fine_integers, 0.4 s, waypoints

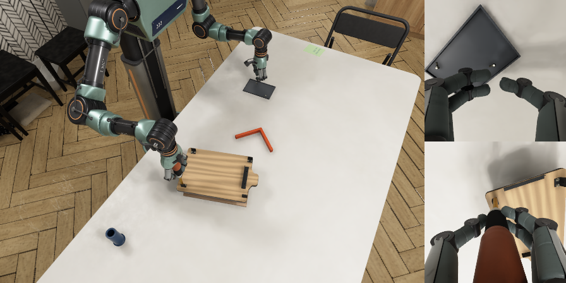R 439 -468 198, 2 1 -100, -8 100 1, 19, tips 0 -18 145, 12 16 146, -12 18 146. L 423 253 45, 0 1 -100, -76 66 1, 11, tips 0 14 130, 12 -14 131, -12 -14 131. Base. Camera 829 -781 1088, -32 45 -83, 86 52 -5
43934,-46801,19788,-1172,31140,163,1860,0,-1849,14466,1152,1634,14594,-1151,1808,14617,42284,25303,4528,-13033,28577,102,1098,0,1438,12979,1152,-1370,13103,-1152,-1370,13078,0,0,0

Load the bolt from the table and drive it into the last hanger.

43926,-46763,20302,-1174,31115,175,412,0,1291,12683,1151,-846,13484,-1152,-720,13476,42245,25354,4531,-13031,28573,97,1070,0,1439,12982,1152,-1385,13101,-1151,-1312,13114,3,-9,2
